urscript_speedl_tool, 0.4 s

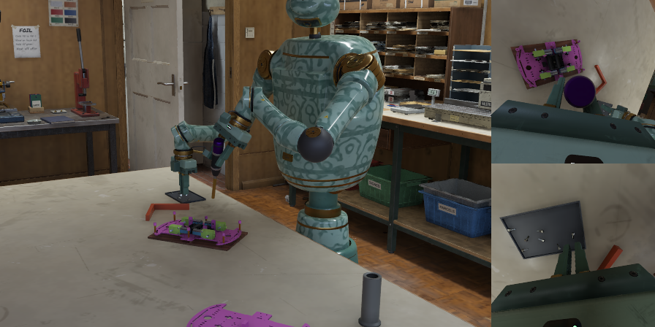R -217 585 2077, 1 100 0, 57 -1 -82, 9. L -87 393 1746, -52 85 1, -61 -37 70, 31. Base. Camera 626, 0 23 97, 100 -1 0

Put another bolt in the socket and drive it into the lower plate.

speedl(in_tool([0.004, 0.001, -0.001, 0.01, 0.00, 0.15]), a=5) # right
rq_move(233) # right
speedl(in_tool([0.000, 0.000, 0.000, 0.00, 0.00, 0.00]), a=5) # left
rq_move(205) # left
set_base([0.000, 0.000, 0.000])
